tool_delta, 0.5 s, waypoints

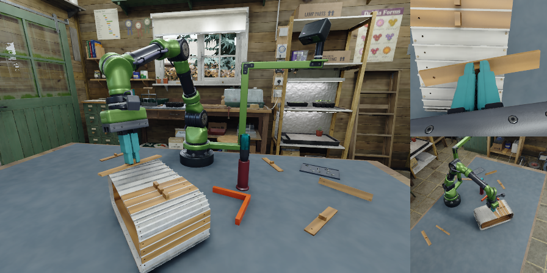R -185 177 447, 11 99 -11, -67 -1 -74, 7. Camera 366, 0 26 97, 100 0 0

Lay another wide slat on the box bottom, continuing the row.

R536476541497505522493
